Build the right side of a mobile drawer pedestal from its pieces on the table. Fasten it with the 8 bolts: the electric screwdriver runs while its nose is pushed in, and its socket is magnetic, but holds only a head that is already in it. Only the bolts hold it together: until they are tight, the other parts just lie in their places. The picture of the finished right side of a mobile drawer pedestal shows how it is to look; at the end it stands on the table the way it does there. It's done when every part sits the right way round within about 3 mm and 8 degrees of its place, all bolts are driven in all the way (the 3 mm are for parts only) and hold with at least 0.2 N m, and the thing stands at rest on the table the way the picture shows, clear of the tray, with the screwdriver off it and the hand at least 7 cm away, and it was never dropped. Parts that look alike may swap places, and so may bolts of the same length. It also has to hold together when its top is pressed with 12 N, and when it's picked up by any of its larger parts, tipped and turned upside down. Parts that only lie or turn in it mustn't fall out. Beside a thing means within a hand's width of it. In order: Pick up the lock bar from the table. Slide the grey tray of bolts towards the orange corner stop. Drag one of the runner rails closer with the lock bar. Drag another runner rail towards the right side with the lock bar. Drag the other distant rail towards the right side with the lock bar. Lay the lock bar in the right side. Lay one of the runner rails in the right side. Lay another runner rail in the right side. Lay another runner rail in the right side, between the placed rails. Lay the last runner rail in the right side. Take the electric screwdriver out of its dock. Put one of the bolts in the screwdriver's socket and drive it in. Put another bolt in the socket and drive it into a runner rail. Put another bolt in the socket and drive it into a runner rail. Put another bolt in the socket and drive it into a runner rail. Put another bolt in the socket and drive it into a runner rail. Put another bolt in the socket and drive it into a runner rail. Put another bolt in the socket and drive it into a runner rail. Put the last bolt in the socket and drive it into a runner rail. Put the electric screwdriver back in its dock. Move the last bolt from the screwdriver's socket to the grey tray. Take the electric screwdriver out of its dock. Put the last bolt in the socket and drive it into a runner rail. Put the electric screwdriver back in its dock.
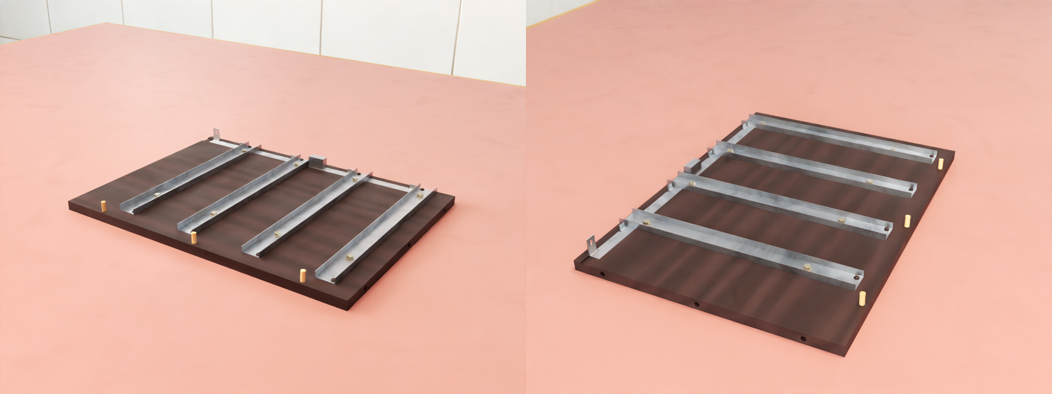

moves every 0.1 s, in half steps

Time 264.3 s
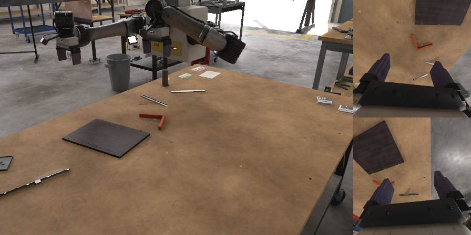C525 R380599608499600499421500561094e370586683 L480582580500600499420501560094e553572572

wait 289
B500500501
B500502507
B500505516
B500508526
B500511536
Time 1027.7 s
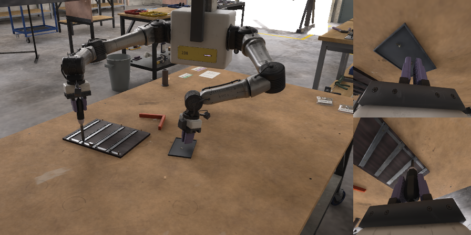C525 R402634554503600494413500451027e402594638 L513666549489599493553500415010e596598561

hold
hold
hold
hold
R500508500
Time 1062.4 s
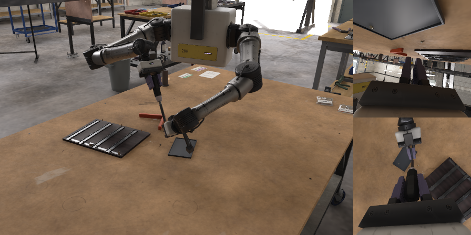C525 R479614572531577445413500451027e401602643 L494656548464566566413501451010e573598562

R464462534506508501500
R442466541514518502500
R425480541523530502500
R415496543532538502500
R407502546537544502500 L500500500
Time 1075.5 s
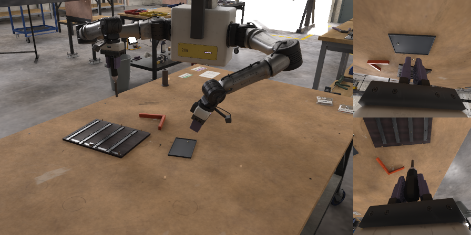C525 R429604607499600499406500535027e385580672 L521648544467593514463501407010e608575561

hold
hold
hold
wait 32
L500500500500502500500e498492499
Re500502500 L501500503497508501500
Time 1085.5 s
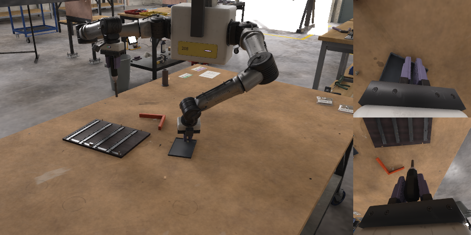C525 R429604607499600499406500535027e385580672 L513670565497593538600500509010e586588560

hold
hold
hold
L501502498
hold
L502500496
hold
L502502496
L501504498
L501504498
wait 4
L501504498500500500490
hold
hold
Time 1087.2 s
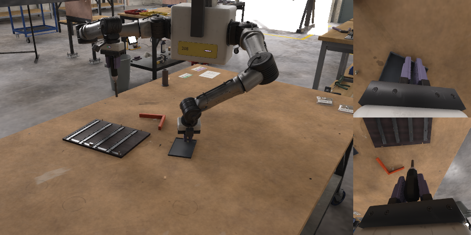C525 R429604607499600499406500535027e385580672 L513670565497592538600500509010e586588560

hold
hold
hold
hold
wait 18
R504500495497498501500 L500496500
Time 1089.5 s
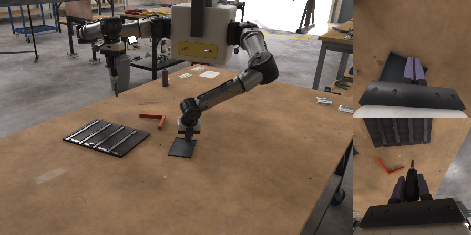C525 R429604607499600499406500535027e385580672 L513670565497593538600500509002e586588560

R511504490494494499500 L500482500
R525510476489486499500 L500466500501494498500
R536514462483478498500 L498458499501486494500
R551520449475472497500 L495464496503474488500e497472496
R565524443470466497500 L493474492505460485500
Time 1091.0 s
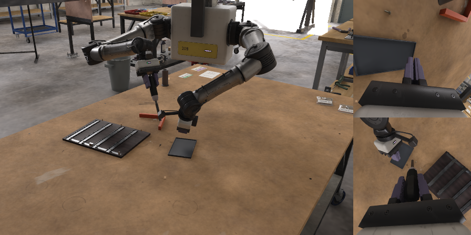C525 R477615573528579445411501455027e400598645 L507658556489588545510456589002e581578559

R522500491492490498500 L485498486513430469500
L487500485515432469500e491510500
Re497494501 L485500484517432470500
L485498484517430468500e493516501
L484494483517430468500
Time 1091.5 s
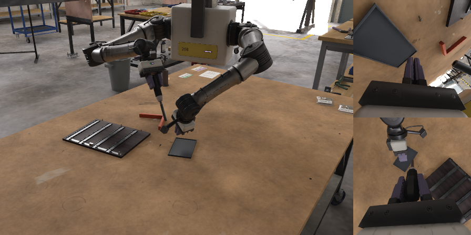C525 R480614572531576444413499451027e400599644 L504658552484586548445451568002e577578559

L485506484517432468500e495522502
R502496501 L485498484517432468500e494518504
L485502484518432467500
L484504483520434468500e489518504
L482506482520434468500
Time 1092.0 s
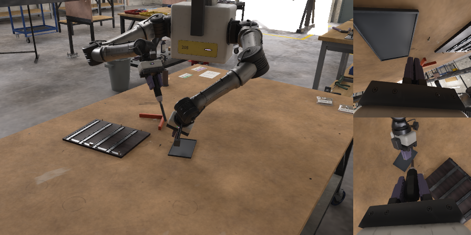C525 R480615572531577444413500451027e401598644 L501659548478583551407467514002e575583560

L482504482522436468500e488520503
L485502481521438470500e489524504
L485506484520446472500
L489504486516454477500
L487500498512466484500
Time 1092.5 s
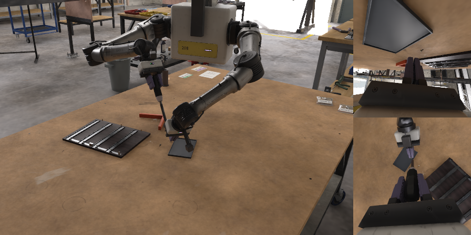C525 R480615572531577444413500451027e401598644 L497660545473581553408494461002e571588561

L484480510507476490500
L485468517503488493500
L487468518
L490478515
hold
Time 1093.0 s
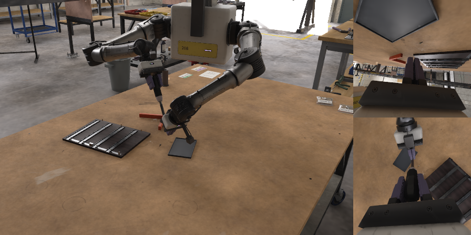C525 R480615572531577444413500451027e400598644 L494654548471580552413501451002e572583560

L498498504
hold
hold
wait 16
L499496502
L498492504
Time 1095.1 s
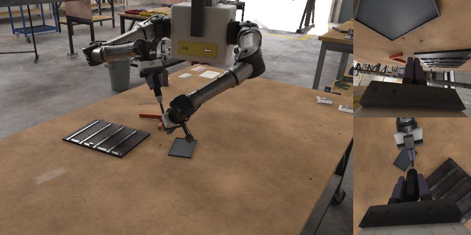C525 R480615572531577444413500451027e400598644 L494653549471580552413501451002e572583560

L497490505
L497490505
L498490504
L498490504
L498492504
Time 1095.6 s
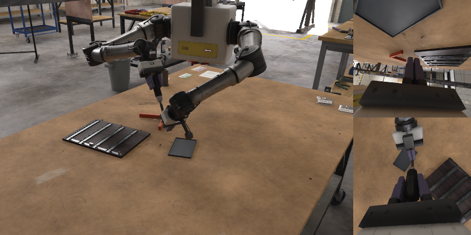C525 R480615572531577444413500451027e400598644 L493651550471580552413501451002e573581560

L498494504
L498494504496498498500
L499496502491498496500
L500496500487500494500
L501496498487500494500
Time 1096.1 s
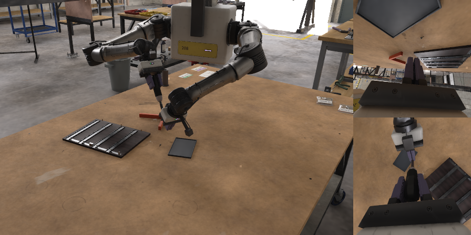C525 R480614572531577444413500451027e400598644 L493650551474585546413500450002e573578559

L501496498488500492500
L501496498486500491500
L500496500486500491500
L500496500486500493500
L501496498487500494500
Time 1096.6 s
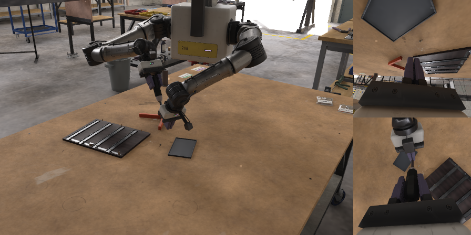C525 R480614572531577444413500451027e400598644 L493649550479591536413500450002e571572559

R501500498498500499500 L502496496488500492500
L502496496486500491500
L501498498486500493500e485472504
L501498498489500495500
hold
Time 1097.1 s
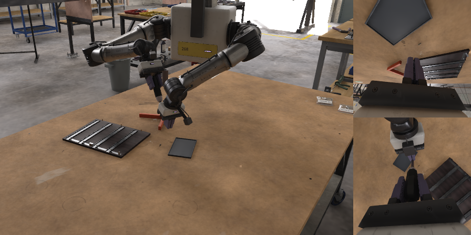C525 R480615572531577444413500451027e400599644 L494648550486596525413500450002e568566560

hold
R500500500
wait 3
L500502500
hold
hold
L501500498
hold
hold
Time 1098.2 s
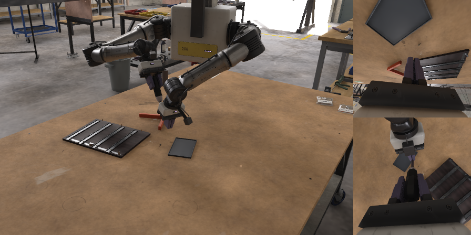C525 R480615572531576443413500451027e400599644 L494648549486596525413500450002e568566560

hold
L499498502
L499496502
hold
hold
L499498502
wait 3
L497498501500500500514
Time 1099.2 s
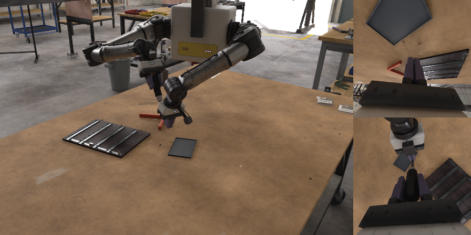C525 R480614572531576444413500451027e400599644 L494648550486596525413500450002e568565560

L497500501500500500508
hold
hold
hold
hold
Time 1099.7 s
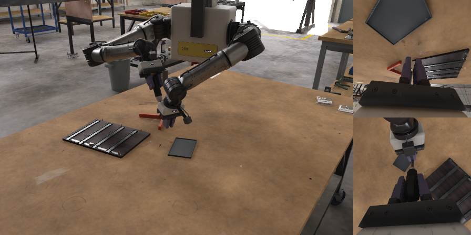C525 R480615572531576443413500451027e400599644 L494648550486596525413500450010e568565560

hold
L502504496502500501497
L505512494
L506516492505500503506
L503516493511500505500
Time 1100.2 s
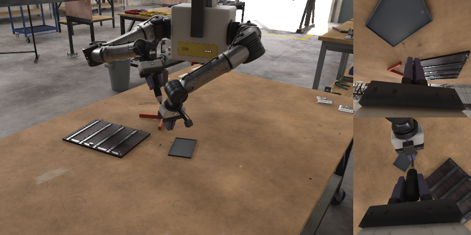C525 R480615572531576443413500451027e400599644 L495650549485595528413501450004e569568560

L503516495519500511500
L502516496524500514500
L502516496528500516500
L501514498528500516500
L501512498523500513500
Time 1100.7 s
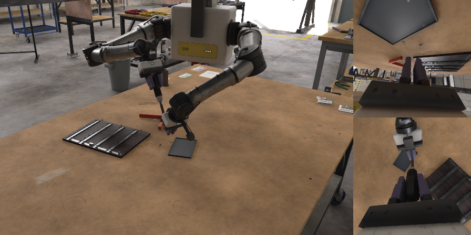C525 R480615572531576443413500451027e400599644 L495654548473584548413501450010e572581560

L500508500515500510500
L500504500508500506500
hold
hold
hold
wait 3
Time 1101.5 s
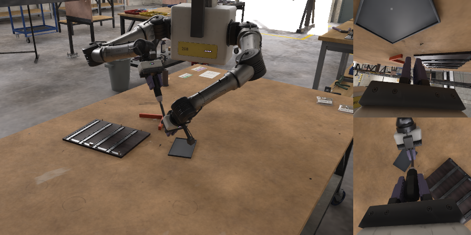C525 R480615572531576443413500451027e400599644 L495655548470580552413500450010e573585560

hold
hold
hold
hold
hold
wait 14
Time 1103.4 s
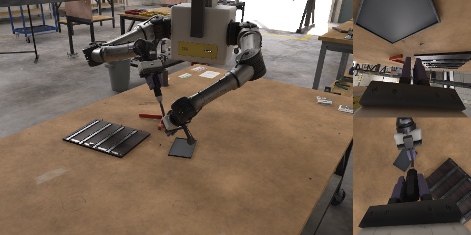C525 R480615572531576443413500451027e400599644 L495655548470580552413500450010e573585560

R493500501502500501500 L506498501498502499500
R480502504504500502500 L522496504494508499500e515480496
R460504509506500505500 L547490509489514499500
R439510517512500508500 L572484517483522498500
R421516522518500509500 L589480518479526497500
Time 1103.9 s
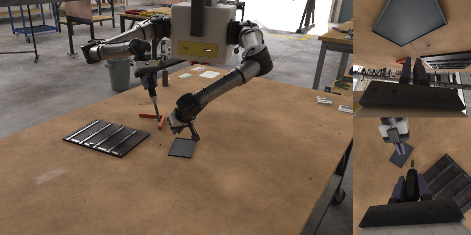C525 R472616574528580448413499451027e397597649 L504653550476584548409498459010e581579559

R411514524520500510500 L595474519477530498500e579442498
R406512525519500511500e468474553 L594472517477530498500
R405510527517500511500 L592472511477530498500e574442507
R406512530519500511500e475486548 L593476509477532498500
R406502528518500513500 L590464506477532498500e572444517
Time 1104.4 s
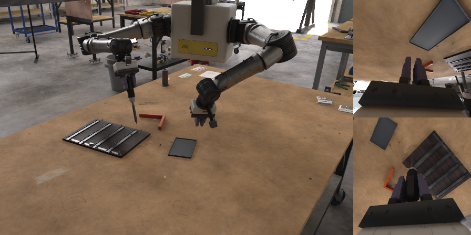C525 R448619581521590462413499451027e389589663 L528646553488593534401493486010e602565560

R407510526519500511500 L589472505478530496500
R406502525517500511500 L587460504475530497500e581468526
R405506527519500511500 L588466502475530497500
R404504529519500511500 L586462502475530497500
R406502528519502511500 L582462500478530496500e581486539
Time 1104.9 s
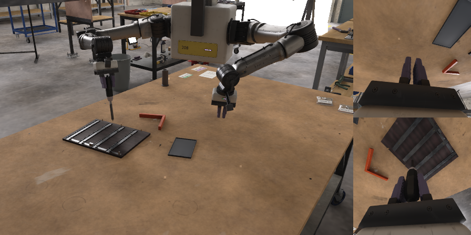C525 R424621588511597479413499451027e386586673 L550637554497599514401495514010e623557567

R407500526519502511500 L578464500478530496500e584504543
R418504523517500511500 L566468501479526497500
R438514519512500508500 L547476503486518498500
R459524511506500505500 L528484502492512498500
R480528504504500502500
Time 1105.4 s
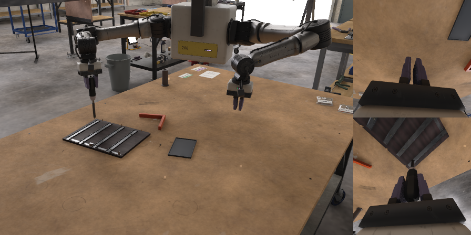C525 R405625594504600491413499451027e384584677 L565630554500600499406501534010e639557576

R496524500502500501500 L502498501
R499514497
hold
hold
hold
hold
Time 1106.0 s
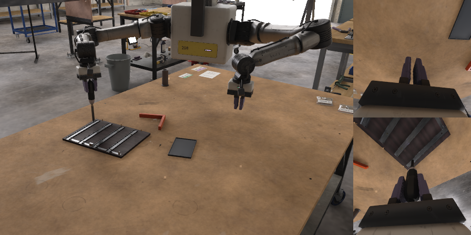C525 R404628594503600492413499451027e385586677 L565629555501600499406501534010e639557576

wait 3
R500498500
hold
hold
R496504503
R494512504
R494514504
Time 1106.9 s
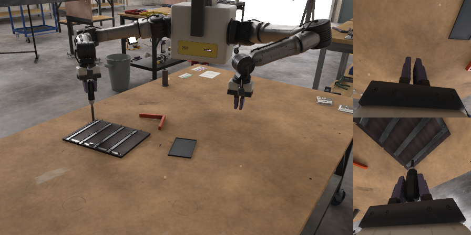C525 R404629594503600492413499451027e384586678 L565629555501600499406501534010e639557576

R496510503502500501500
R497506501
R498506499
R500506500
R500506500
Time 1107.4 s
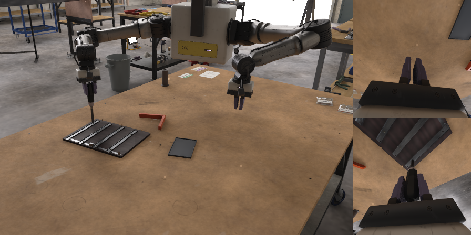C525 R403632594503600493413499451027e385587678 L565629555501600499406501534010e639557576

hold
hold
hold
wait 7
R499500502
R497502501
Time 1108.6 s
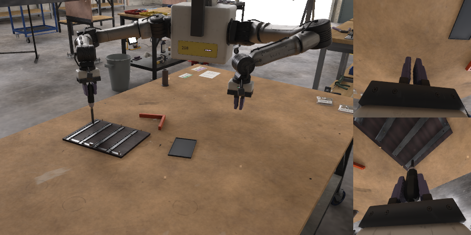C525 R403632595503600492413499451027e385587678 L565629555501600499406501534010e639557576

R497504501
R500504500
R500506500
R500510500
R500510500
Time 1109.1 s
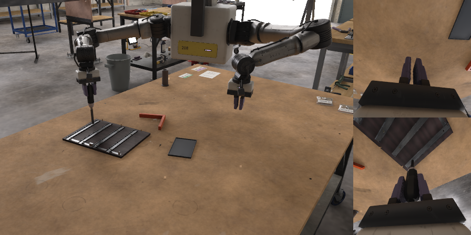C525 R403633595503600493413499451027e385587678 L565629555501600499406501534010e639557576

R502510501
R502510501
R502510501
hold
hold
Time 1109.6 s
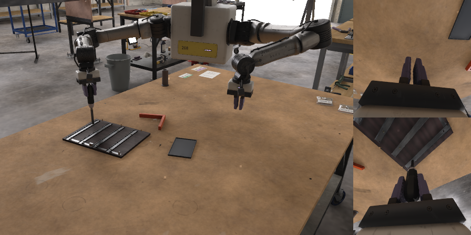C525 R403633594503600492413499451027e385587678 L565629555501600499406501534010e639557576

hold
hold
hold
hold
hold
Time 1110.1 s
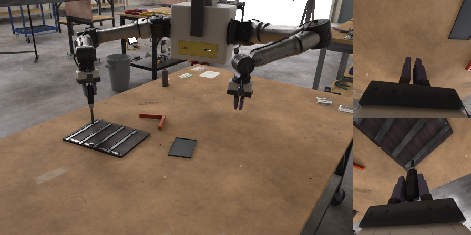C525 R403633594503600492413499451027e385587678 L565629555501600499406501534010e639557576

hold
hold
hold
hold
hold
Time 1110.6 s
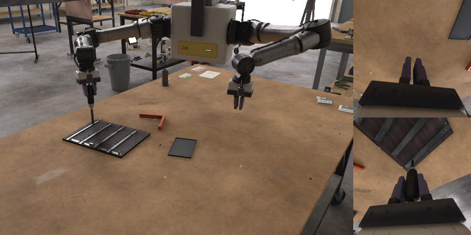C525 R403633594503600492413499451027e385587678 L565629555500600499406501534010e639557576

hold
hold
hold
hold
hold
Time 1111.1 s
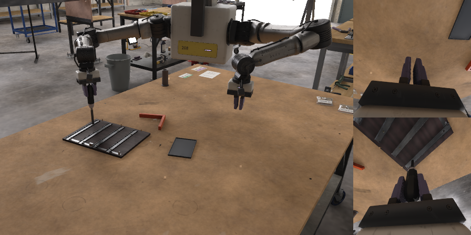C525 R403633594503600492413499451027e385587678 L565629555501600499406501534010e639557576

hold
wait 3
R499508502
hold
hold
hold
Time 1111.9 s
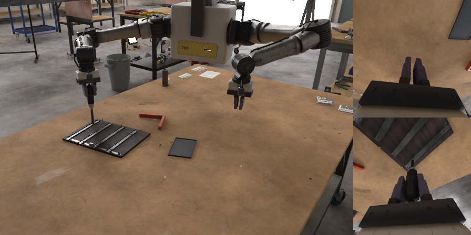C525 R403634594504600492413499451027e385587678 L565629555501600499406501534010e639557576

hold
hold
hold
hold
hold
